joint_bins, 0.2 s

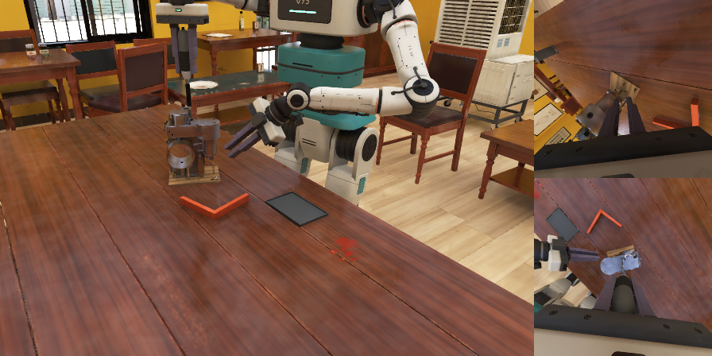R joints 101 25 -87 82 -81 98 28, 512 -115 322, 2 1 -100, 50 -87 0, 30. L joints 38 40 -64 108 -125 43 -130, 464 4 99, 33 -66 -67, 25 75 -62, 17. Torso joints 409. Base. Camera 1214 818 553, -67 -60 -44, -67 74 1

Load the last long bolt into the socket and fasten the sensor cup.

128 128 128 128 128 128 128 0 137 121 114 128 99 139 109 34 128 128 128 128
